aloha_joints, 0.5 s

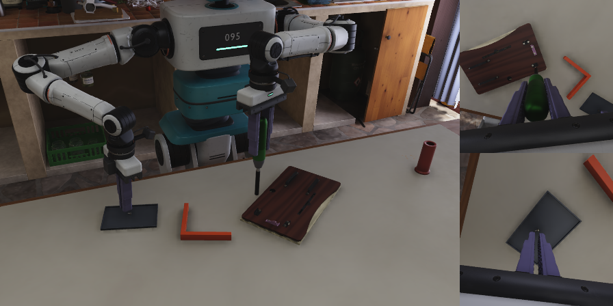R joints 16 82 -33 124 -107 83 -64, 315 -389 41, -3 -4 -100, 98 22 -4, 7. L joints 99 -1 -87 73 -82 96 94, 457 -64 227, 0 0 -100, 34 -94 0, 32. Torso joints 338. Base. Camera 1269 -531 774, -77 37 -52, 42 91 2
[1.734, -0.014, -1.516, 1.267, -1.432, 1.670, 1.643, 0.25, 0.278, 1.434, -0.578, 2.157, -1.859, 1.446, -1.122, 0.06, 0.338, 0.000, 0.000, 0.000]

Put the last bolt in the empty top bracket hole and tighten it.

[1.735, -0.013, -1.515, 1.268, -1.431, 1.671, 1.644, 0.00, 0.298, 1.359, -0.556, 2.158, -1.889, 1.602, -0.283, 0.07, 0.338, 0.000, 0.000, 0.001]
